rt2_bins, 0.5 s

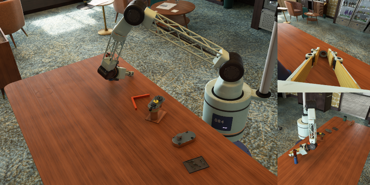R -110 -761 33, -86 8 -51, 9 100 0, 35. Base. Camera 1588 122 1161, -74 -36 -57, -39 92 -6

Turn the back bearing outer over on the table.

0 128 128 120 128 128 128 255 128 128 128
